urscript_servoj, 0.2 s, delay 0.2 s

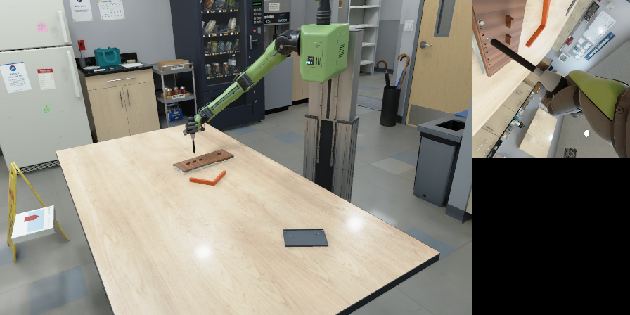R joints -13 51 51 53 -40, 443 -580 185, 90 -43 -4, 43 90 -3, 0, tips 35 64 102, 20 38 67, 6 37 67, -9 35 60. Torso joints 810. Base. Camera 1661 729 778, -72 -57 -40, -60 80 -4
servoj([-0.2189, 0.8931, 0.8957, 0.9336, -0.7047])
rq_move(255)
set_thumb([0.035, 0.064, 0.102])
set_index([0.020, 0.038, 0.067])
set_middle([0.006, 0.037, 0.067])
set_ring([-0.009, 0.035, 0.060])
set_torso([0.810])
set_base([0.000, 0.000, 0.0000])

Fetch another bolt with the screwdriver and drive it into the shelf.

servoj([-0.1868, 0.8554, 0.8954, 0.8710, -0.7249])
set_thumb([0.035, 0.065, 0.101])
set_index([0.021, 0.045, 0.058])
set_middle([0.006, 0.047, 0.059])
set_ring([-0.010, 0.044, 0.053])
